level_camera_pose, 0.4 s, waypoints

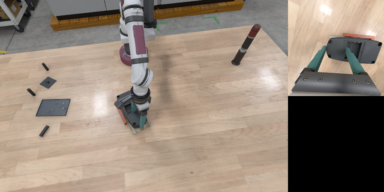R -47 619 309, -11 99 -7, -46 1 89, 65. Camera 697, -3 83 56, 100 3 0
R488655327489599493454501589065

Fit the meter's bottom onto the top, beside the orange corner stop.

R488655328488599494454500589079
